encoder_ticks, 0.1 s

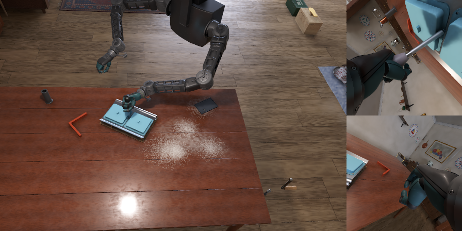R joints 70 62 -93 110 7 -49 87, 620 -260 146, 42 0 -91, 91 0 42, 3, tips 17 34 107, 18 60 108, 7 43 74, -10 41 66. L joints 65 25 -93 79 -28 -51 19, 741 108 169, 85 52 -6, -51 86 5, 0, tips 36 -62 103, 19 -34 72, 5 -33 71, -9 -30 65. Torso joints 415. Base. Camera 1326 870 1419, -49 -34 -80, -66 75 8
2840,2748,990,3302,2127,1495,3034,3,17,34,107,18,60,108,7,43,74,-10,41,66,2788,2337,987,2943,1724,1464,2261,0,36,-62,103,19,-34,72,5,-33,71,-9,-30,65,415,0,0,2048

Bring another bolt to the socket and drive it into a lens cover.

2840,2749,990,3303,2127,1495,3034,2,17,34,107,18,60,108,7,43,74,-10,40,66,2783,2335,986,2940,1715,1461,2267,0,34,-64,102,21,-44,58,5,-44,59,-10,-40,52,415,0,0,2048
